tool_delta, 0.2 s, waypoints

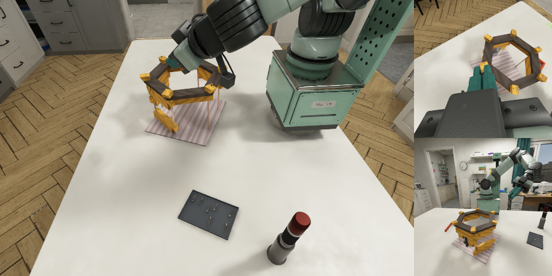R -78 235 486, -55 58 60, 53 -32 79, 6. Camera 584, -1 72 70, 100 1 0

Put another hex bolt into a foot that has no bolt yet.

R514515543488520525494
